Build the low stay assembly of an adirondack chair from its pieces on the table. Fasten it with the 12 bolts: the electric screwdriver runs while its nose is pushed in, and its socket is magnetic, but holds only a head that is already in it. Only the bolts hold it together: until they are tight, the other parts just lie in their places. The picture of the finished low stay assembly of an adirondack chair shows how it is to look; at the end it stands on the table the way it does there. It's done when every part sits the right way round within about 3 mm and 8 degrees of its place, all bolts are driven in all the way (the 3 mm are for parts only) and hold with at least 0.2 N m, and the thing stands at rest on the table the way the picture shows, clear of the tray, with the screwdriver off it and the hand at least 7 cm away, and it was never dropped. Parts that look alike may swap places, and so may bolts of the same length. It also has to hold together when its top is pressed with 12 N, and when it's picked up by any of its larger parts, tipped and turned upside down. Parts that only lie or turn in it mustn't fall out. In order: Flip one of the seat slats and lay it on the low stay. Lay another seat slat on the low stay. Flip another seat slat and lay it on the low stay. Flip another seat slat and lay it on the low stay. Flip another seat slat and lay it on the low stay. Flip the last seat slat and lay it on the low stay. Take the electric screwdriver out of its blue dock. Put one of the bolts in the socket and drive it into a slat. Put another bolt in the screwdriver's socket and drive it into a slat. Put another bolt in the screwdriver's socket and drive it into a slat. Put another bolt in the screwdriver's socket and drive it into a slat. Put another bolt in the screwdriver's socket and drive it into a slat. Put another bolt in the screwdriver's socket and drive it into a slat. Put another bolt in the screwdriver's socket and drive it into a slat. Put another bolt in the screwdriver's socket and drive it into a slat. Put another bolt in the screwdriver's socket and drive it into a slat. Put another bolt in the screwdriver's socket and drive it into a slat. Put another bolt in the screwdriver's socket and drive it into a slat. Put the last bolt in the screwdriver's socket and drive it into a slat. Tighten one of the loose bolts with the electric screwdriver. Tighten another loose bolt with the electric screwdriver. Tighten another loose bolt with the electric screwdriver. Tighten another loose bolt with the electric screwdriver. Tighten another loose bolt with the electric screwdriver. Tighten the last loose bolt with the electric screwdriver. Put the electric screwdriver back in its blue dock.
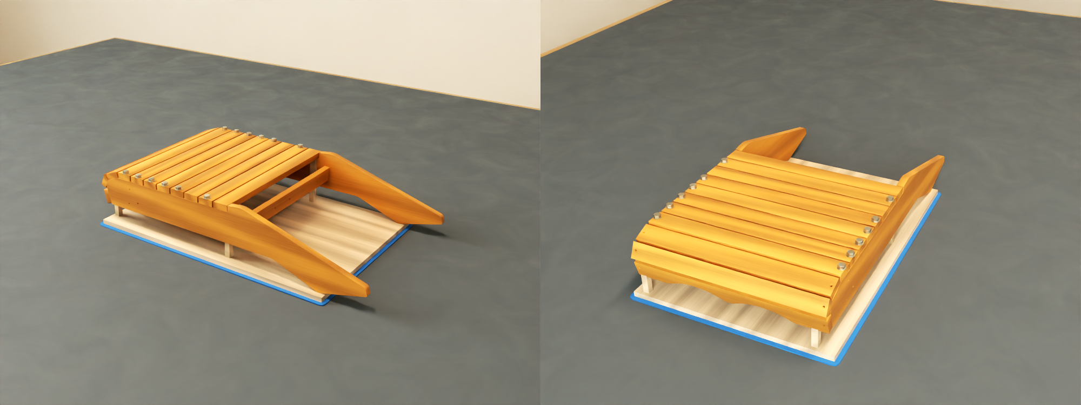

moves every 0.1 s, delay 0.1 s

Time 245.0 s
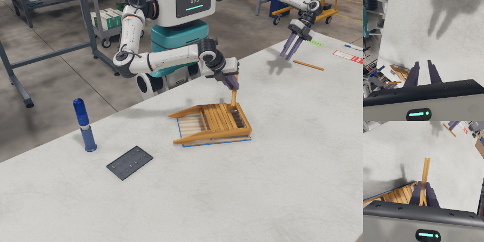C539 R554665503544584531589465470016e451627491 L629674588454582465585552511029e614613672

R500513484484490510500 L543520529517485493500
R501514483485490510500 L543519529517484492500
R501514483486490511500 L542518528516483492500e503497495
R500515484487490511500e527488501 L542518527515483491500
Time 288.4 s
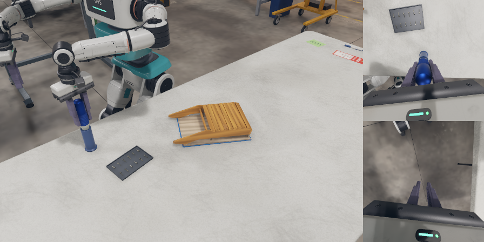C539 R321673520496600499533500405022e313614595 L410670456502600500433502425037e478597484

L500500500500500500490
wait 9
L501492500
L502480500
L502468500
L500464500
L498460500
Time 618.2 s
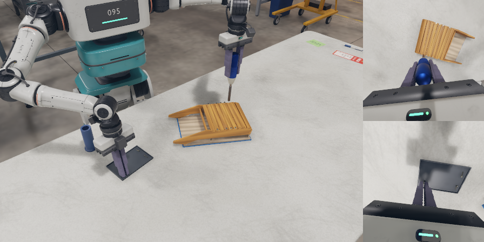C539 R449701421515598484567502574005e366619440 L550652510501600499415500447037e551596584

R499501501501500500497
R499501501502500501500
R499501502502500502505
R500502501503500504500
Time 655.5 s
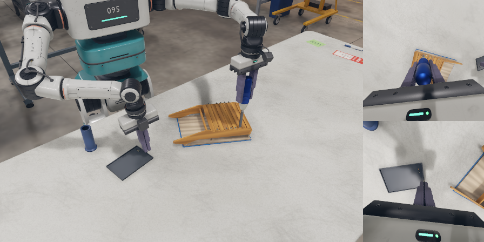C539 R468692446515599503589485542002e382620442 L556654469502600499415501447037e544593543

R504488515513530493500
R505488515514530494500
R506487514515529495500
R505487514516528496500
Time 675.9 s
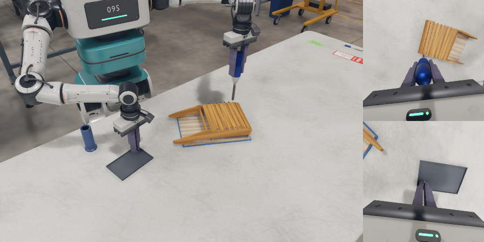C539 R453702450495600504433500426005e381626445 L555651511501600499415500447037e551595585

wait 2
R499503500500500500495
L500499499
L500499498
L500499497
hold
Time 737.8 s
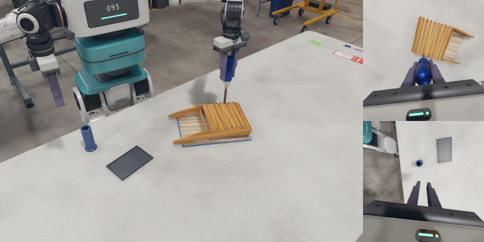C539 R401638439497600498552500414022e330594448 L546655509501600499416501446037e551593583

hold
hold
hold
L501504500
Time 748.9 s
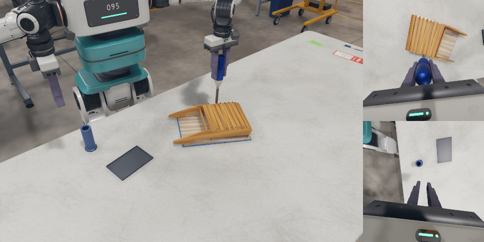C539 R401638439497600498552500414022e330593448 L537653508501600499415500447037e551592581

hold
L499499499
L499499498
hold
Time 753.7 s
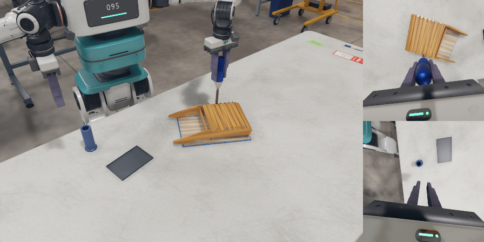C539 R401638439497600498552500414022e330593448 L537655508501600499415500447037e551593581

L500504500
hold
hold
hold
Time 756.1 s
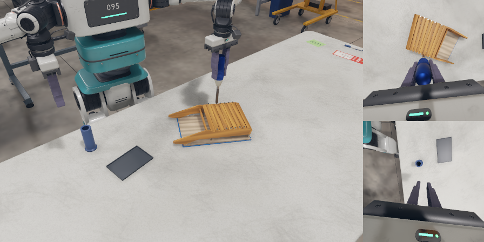C539 R401638439497600498552500414022e330593448 L537652508501600499419500442037e551592581

hold
hold
hold
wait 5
L494498499501502500500
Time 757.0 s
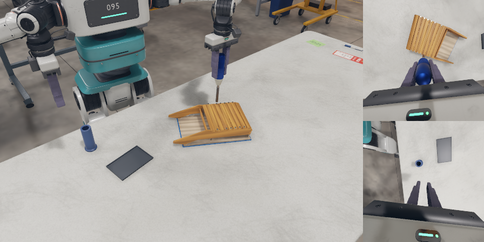C539 R401638439497600498552500414022e330593448 L537652508501600499419500442037e551592581

L485497497501505500500
L480498496500505500500
L481500497
L487502498500501500500
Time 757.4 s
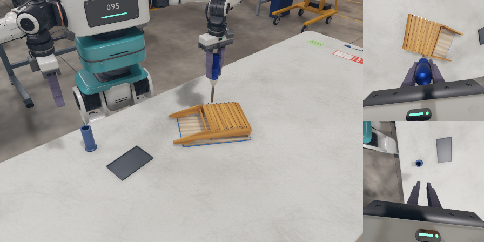C539 R401638439497600498552500414022e330593448 L531652507501600499416501446037e552592578

L493502499
L497502500
L499502501
hold
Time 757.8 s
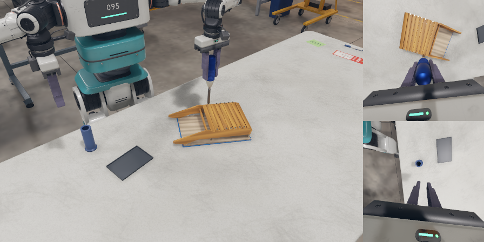C539 R401638439497600498552500414022e330593448 L528653507501600499415501447037e552593576

L500500500
hold
hold
hold
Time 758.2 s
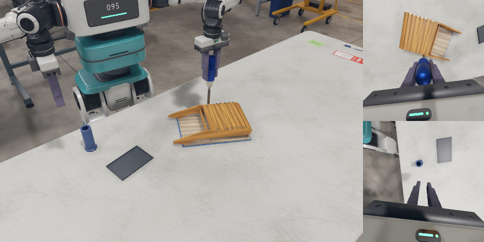C539 R401638439497600498552500414022e330593448 L528653507501600499415501447037e552593576

hold
hold
hold
hold
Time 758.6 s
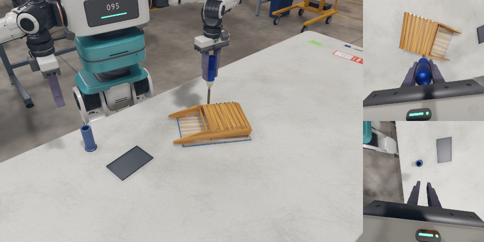C539 R401638439497600498552500414022e330593448 L528653507501600499415501447037e552593576

L501500499
L501500498
L502500498
L501500499
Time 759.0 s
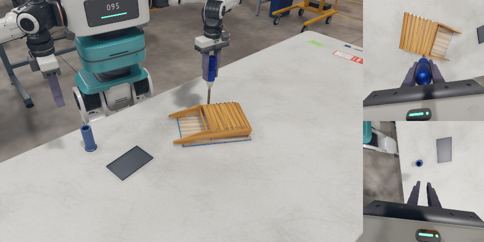C539 R401638439497600498552500414022e330593448 L528653506501600500415500447037e552593576

L500500500
L499501501
hold
hold
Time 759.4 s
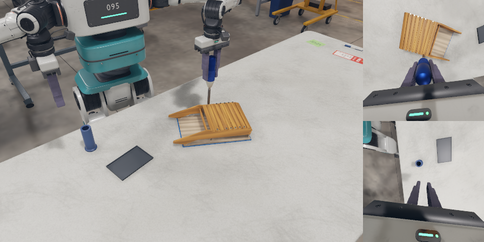C539 R401638439497600498552500414022e330593448 L528653506501600499415501447037e552593576

hold
hold
hold
hold
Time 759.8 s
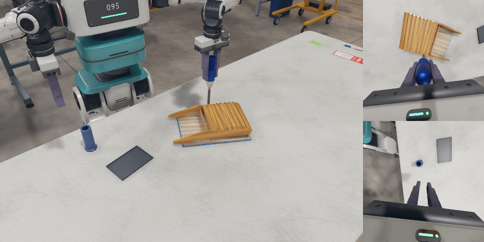C539 R401638439497600498552500414022e330593448 L528653506501600499415501447037e552593576

hold
hold
hold
hold
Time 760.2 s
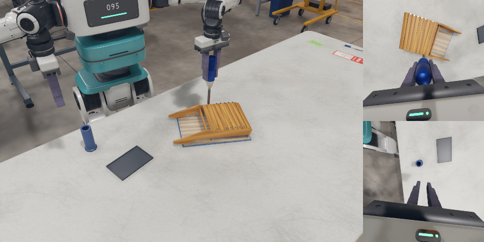C539 R401638439497600498552500414022e330593448 L528653506501600499415501447037e552593576

L500502500
L500503500
L500504500
L500506500
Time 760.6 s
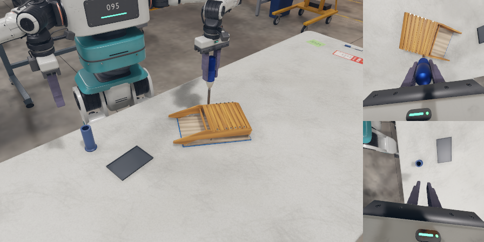C539 R401638439497600498552500414022e330593448 L528654506501600499415501447037e552593576

L500506500
L500505500
L500504500
hold
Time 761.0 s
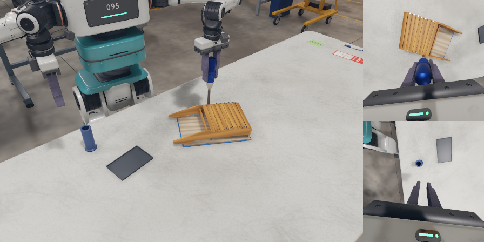C539 R401638439497600498552500414022e330593448 L528655506501600499415501447037e552593576

hold
L501504500
hold
L500504501
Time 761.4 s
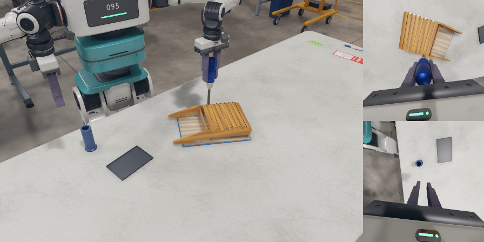C539 R401638439497600498552500414022e330593448 L528655506501600499415501447037e552593576

L500505501
hold
hold
hold
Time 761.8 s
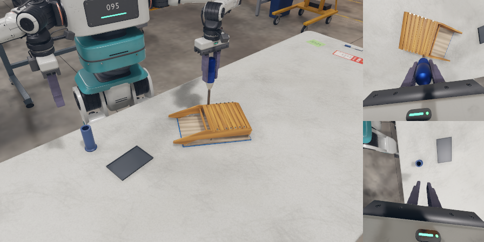C539 R401638439497600498552500414022e330593448 L528655506501600499415501447037e552593577

hold
hold
hold
L500504501
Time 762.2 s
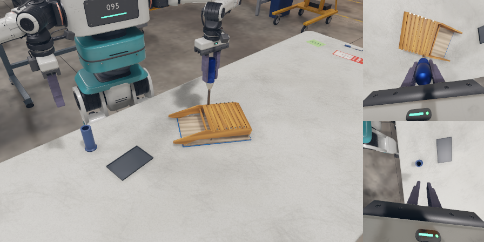C539 R401638439497600498552500414022e330593448 L528655506501600499415500447037e552593577

hold
hold
hold
L500504500
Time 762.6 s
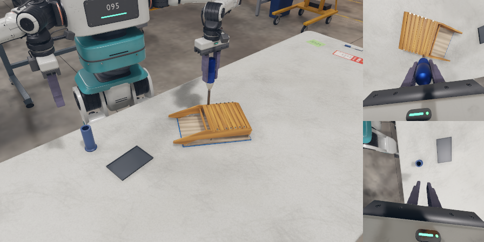C539 R401638439497600498552500414022e330593448 L528655507501600499415500447037e552593577

hold
hold
hold
hold
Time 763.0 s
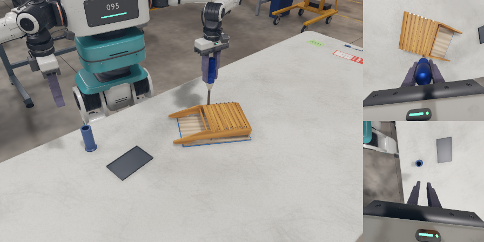C539 R401638439497600498552500414022e330593448 L528656506501600499415501447037e552593577

hold
hold
hold
hold
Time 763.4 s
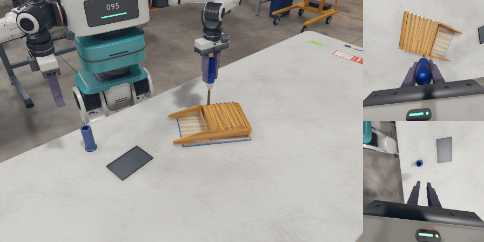C539 R401638439497600498552500414022e330593448 L528656507501600499416500447037e552593577

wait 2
L500502500500499500500
L500499500500497500500
L500498500500496500500
L500498500500496500500
L500497500
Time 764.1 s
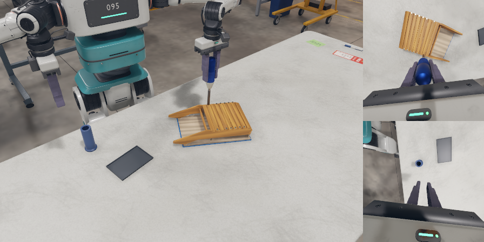C539 R401638439497600498552500414022e330593448 L528655507501600499418500443037e552593577

L500496500500499500500e500495500
Re501502499 L500493500
L500491500e500496499
Re501503499 L500494499
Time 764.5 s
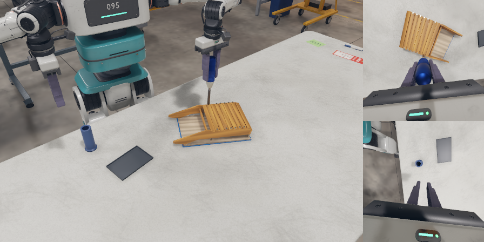C539 R401638439497600498552500414022e330593448 L528654507501600499419500442037e552593577

Le500496500
hold
hold
hold
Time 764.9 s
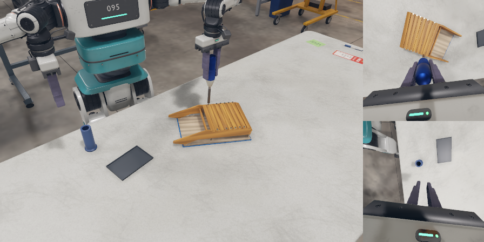C539 R401638439497600498552500414022e330593448 L528652506501600499419500442037e552592576

hold
hold
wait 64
L500494500
L499484500
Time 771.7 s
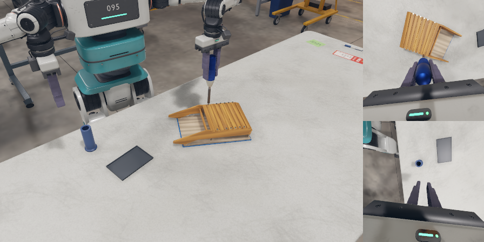C539 R401638439497600498552500414022e330593448 L528652506501600499419500442037e552592577

L499475500
L499472500
L500475500
L500482500
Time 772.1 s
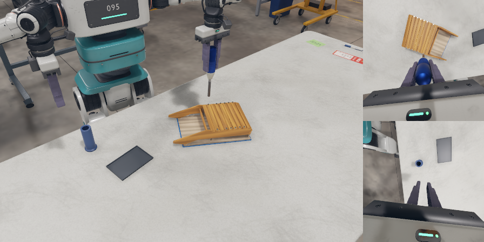C539 R401638439497600498552500414022e330593448 L528642506501600499419500442037e551589576

L500489500
L500494500
hold
hold
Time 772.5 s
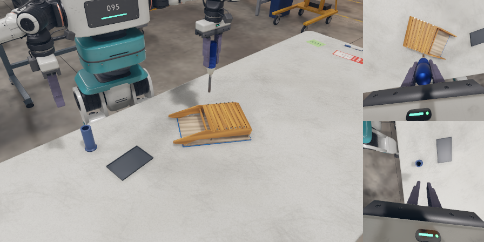C539 R401638439497600498552500414022e330593448 L528638506501600499419500442037e551587575

hold
B500500498
R496500501500501500500 L498499497500501500500 B497500489
R489500502500503500500 L494499490500503500500 B493500473
R479500504500505500500 L489498482500505500500 B490500457
R474500505500506500500 L485498478500506499500 B487501445
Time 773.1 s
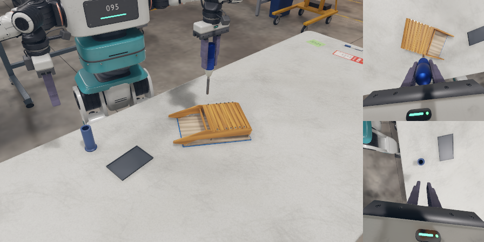C539 R391638442496600498544500410022e317593460 L523639499500600499414500449037e550587562

R476500506500506500500 L486499479500505499500 B485501437
R482500507500504500500 L488499485499504500500e494495483 B484501433
R489500506500503500500 L491498491499503500500 B484501434
B486501439
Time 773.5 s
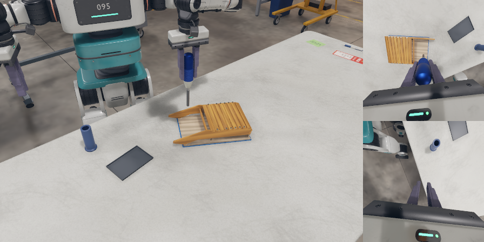C539 R361638457496600499522500402022e296593487 L503639480501600499405501470037e545586539

R503499498501499500500 L504498502500499500500 B488501449
R511500493501497500500 L511499508500497501500 B491500462
R517500490500495501500 L516499513500496501500 B495500478
R520500487500494501500 L520499515500494500500 B498500490
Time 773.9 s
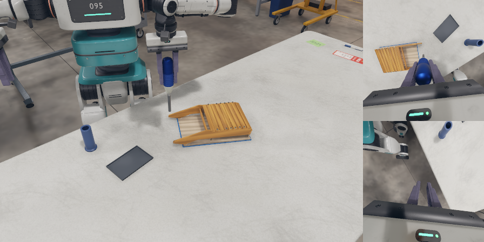C539 R344638471497600500507500400022e285593511 L488638473501600499401501485037e538586525

R518500488500495500500 L517500513500495500500 B499500487
R506500496500499500500 L506500505 B497500472
R490500506500503500500 L490498494500503500500 B494500454
R481500513499505499500 L480497487500506499500 B492500442
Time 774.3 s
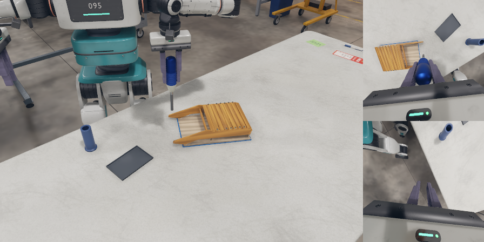C539 R343638473496600501505501400022e283594518 L487639473500600499401500487037e537587520

R481500515499505499500 L478498488500505499500 B492500436
R488500512500504500500 L485499492500504500500 B492501436
R496500506 L494499496 B492501440
R502500499 L503499500499500501500 B494501450
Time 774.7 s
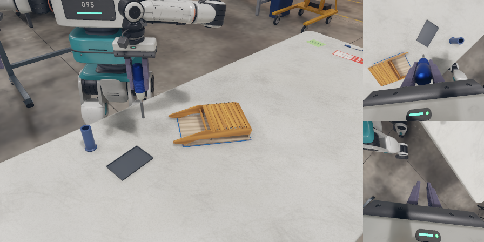C539 R320638498497600501479500402022e273593556 L458639460501600499401501513037e519586494

R506500492500497500500 L510498504499497500500 B496500463
R511500485501495500500 L518499506500495500500 B498500480
R515500480501494500500 L524499508500494500500
R516499480500494501500 L525499508500494501500
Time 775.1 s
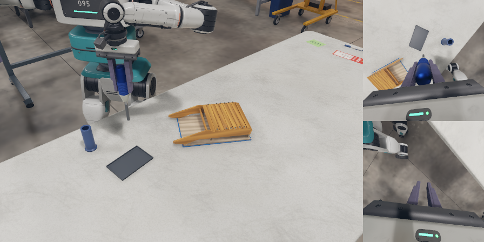C539 R316638504497600501474501403022e274594559 L453639460501600498402501518037e519587493

R512499486500496501500 L519499507500496500500
R505500493500498500500 L509498504501498500500
R501501497 L502498502
hold
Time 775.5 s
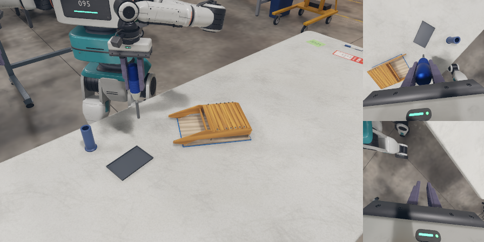C539 R321638498496600502480501402022e276595552 L460638462500600499401500512037e524588497

hold
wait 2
L500499500
L496498500
L484497498500501500500
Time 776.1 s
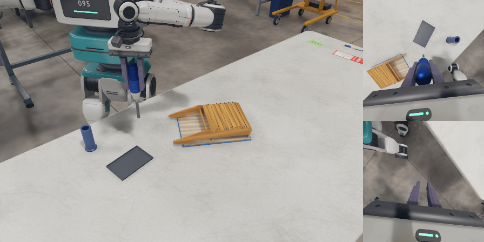C539 R321638498496600501480501402022e276595552 L460639462500600499401500512037e524588497

L470496496500502500500
L458496494500502500500
L451496494499502500500
L449495494499503500500
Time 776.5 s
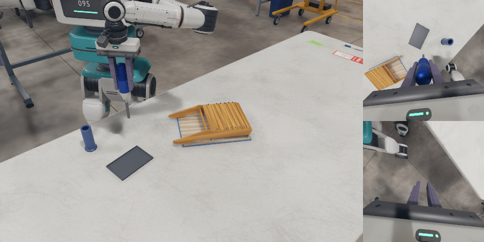C539 R321638498496600501480501402022e276595552 L448638461500600500401500515037e514587489

L449495493499503500500
L450495494500502501500e456491482
L453495495499502501500
L461495496499502501500
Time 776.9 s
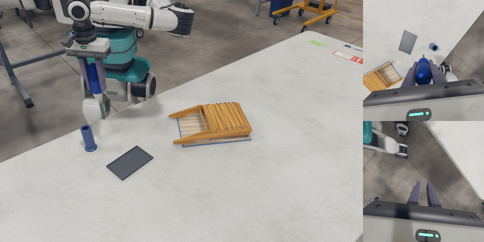C539 R321638498496600501480501402022e276594552 L423636457501600499402501519037e490583477

L470497496499502500500
L479498496
L486498497500501501500
L493498499
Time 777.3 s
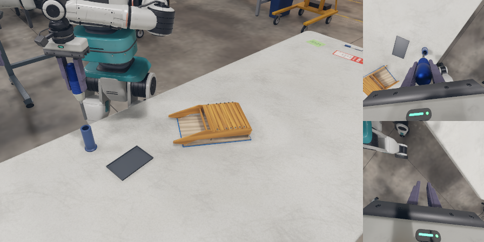C539 R321638498496600501480501402022e276594552 L411635455501600499402501521037e480582475

hold
hold
hold
hold
